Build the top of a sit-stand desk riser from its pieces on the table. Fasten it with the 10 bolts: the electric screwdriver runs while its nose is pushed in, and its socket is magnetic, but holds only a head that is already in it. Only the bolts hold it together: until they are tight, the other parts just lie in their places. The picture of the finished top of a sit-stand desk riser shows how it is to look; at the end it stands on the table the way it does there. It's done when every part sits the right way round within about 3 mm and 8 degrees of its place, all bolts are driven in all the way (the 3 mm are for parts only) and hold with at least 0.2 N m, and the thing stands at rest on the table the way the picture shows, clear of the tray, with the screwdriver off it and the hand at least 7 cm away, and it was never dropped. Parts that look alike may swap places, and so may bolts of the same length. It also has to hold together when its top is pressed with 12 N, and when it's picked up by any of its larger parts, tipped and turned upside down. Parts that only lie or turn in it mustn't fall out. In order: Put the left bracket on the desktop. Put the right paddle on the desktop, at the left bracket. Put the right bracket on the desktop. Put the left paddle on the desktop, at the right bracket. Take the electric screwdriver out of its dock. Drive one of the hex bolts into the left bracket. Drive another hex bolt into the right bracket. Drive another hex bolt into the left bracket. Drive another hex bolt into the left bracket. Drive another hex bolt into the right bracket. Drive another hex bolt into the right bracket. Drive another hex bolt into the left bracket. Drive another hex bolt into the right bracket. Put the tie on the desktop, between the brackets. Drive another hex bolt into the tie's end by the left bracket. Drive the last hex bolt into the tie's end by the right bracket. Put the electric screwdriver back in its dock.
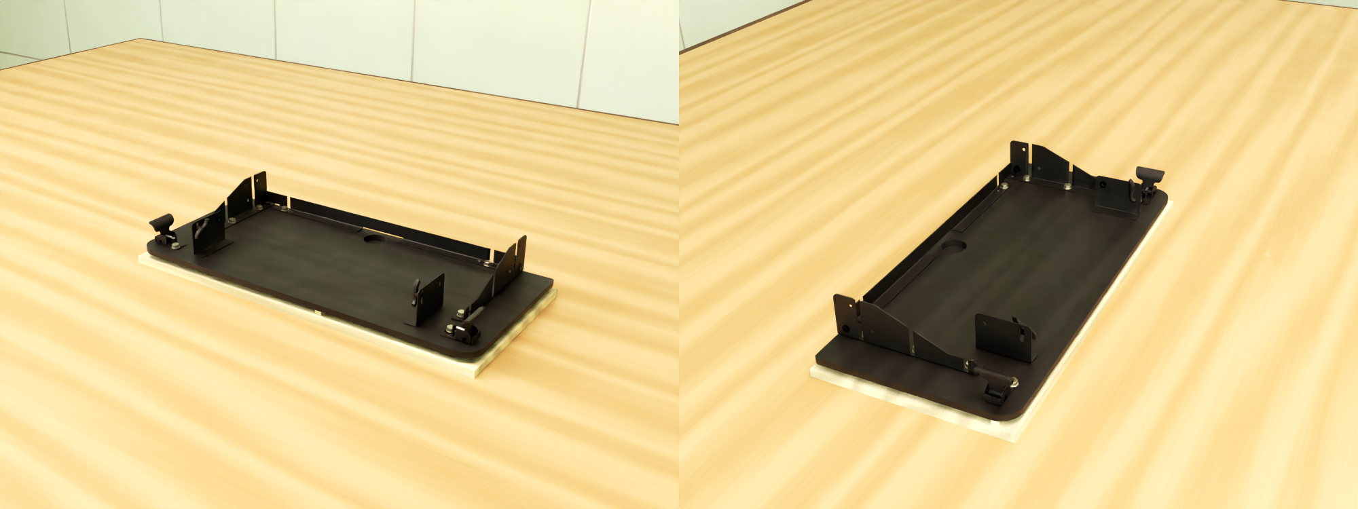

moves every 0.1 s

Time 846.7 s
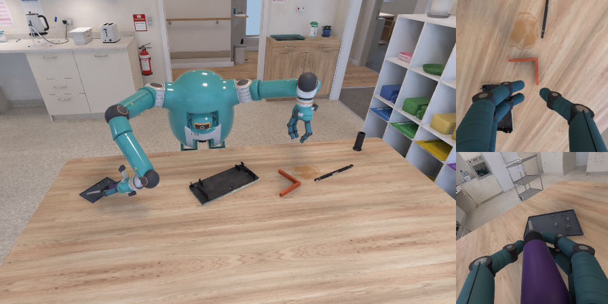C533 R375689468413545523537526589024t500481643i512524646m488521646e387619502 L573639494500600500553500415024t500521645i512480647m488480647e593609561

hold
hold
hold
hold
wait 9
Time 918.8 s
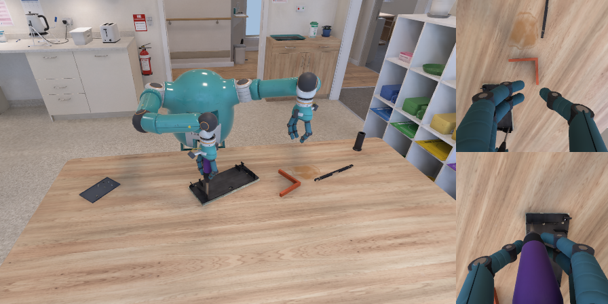C533 R480668471493600498439498579025t500480644i512521645m488521645e416622500 L573639494500600500553500415024t500521645i512480647m488480647e593608561

R518504512490500515500e534481507
R518505513490500515500e537482510
R516504512491500513500e535484512
R511502508494500509500 Le500502499
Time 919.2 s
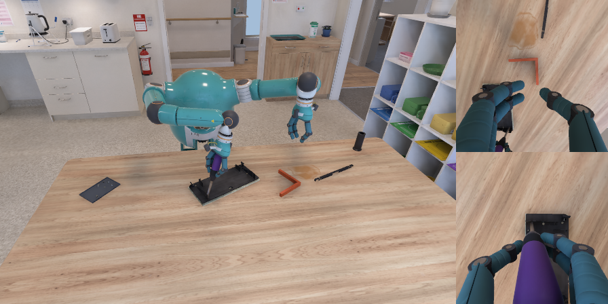C533 R487670476472595483439496579025t500479644i512521645m488521645e431615504 L573639495500600500553500415024t500521645i512480647m488480647e593607561

R506498504497500504500e514490506
R502496502499500502500 Le500505498
R502490500e503486503
R501497501t500527487 Le500504499
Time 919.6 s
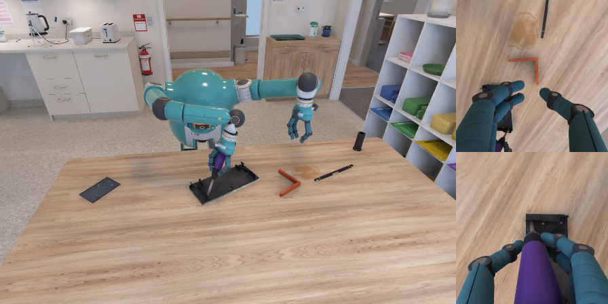C533 R489669477468593481439496579025t500480644i512522645m488522646e435612506 L573640494500600500553500415024t500521645i512480647m488480647e593609561

R501491499
hold
R500501501
hold
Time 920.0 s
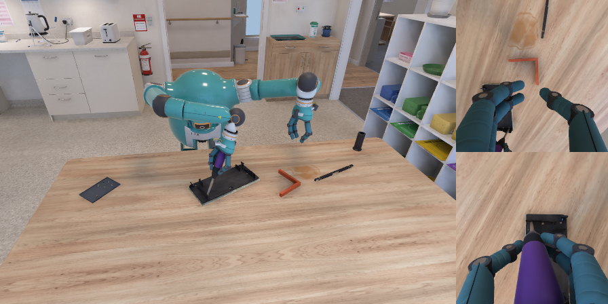C533 R489667477468593481440496580025t500480644i512522645m488522646e435610506 L573639494500600500553500415024t500521645i512480647m488480647e593608561

hold
hold
hold
Rm500476491
hold
hold
hold
hold
hold
hold
hold
hold
hold
Rm500476490
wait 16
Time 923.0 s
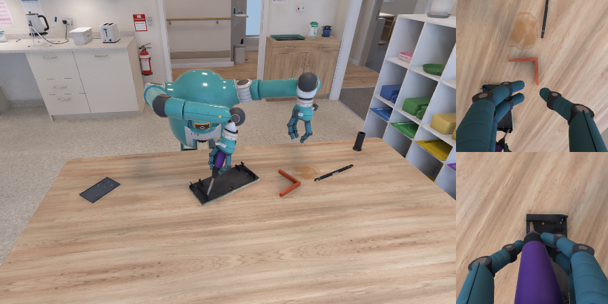C533 R489667477468593480440496580025t500480644i512521645m488521646e435609506 L573639494500600500553500415024t500521645i512480647m488480647e593608561

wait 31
Rm500475489
hold
hold
R500497500
R500487500
R497476500500501499500e497482503
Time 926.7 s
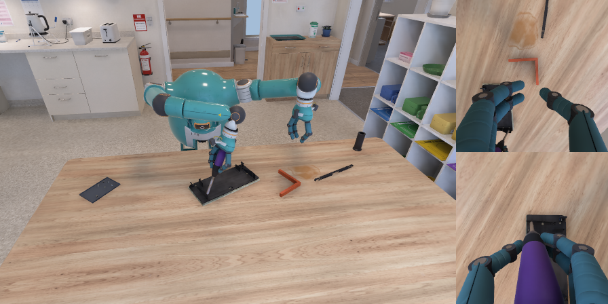C533 R489664477468593480440496580025t500480644i512521645m488521646e435609506 L573639494500600500553500415024t500521645i512480647m488480647e593608561

R481473503501503498500t500527488e479476499 Le500500500
R463477505502506498500e461472497
R451488506503508497500
R449491506502508496500e444486495
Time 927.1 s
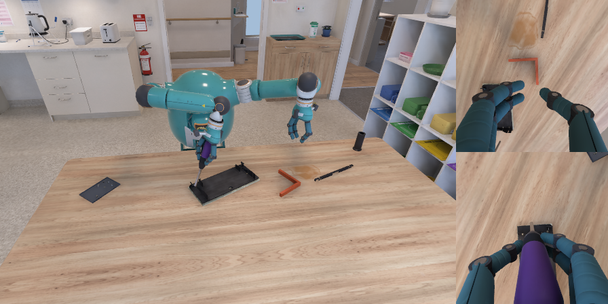C533 R473656479471595485447497585025t500480644i512521645m488521646e421599505 L573639494500600500553500415024t500521645i512480647m488480647e593609561

R448498506503509496500
R447499506503510496500
R447501506503511496500e444500505
R447500506503512495500
